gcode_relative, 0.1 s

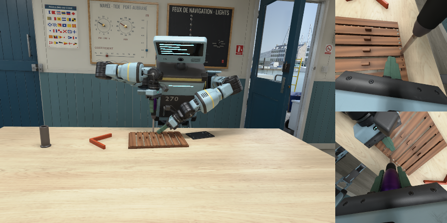R 404 -193 911, 0 0 -100, 87 -50 0, 34. L 440 -158 789, -13 -74 -67, -98 18 -1, 0. Base. Camera 1620 -242 1194, -97 11 -23, 10 99 4

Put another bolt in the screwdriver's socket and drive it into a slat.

T1 G91 G1 X0.0 Y0.0 Z-0.9 A0.0 B0.0 C0.0 S0.0
T2 G91 G1 X0.0 Y0.0 Z0.0 A0.0 B0.0 C0.0 S0.4
